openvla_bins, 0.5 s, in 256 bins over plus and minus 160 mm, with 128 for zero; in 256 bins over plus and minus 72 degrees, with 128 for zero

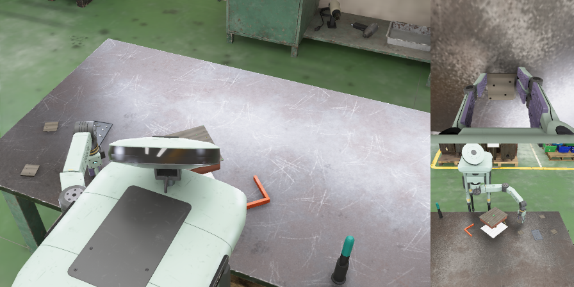R -466 132 1948, 1 73 69, -45 -61 65, 58. Base. Camera 1448, -1 -73 -69

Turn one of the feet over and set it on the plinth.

128 116 117 128 128 128 107 128 128 128
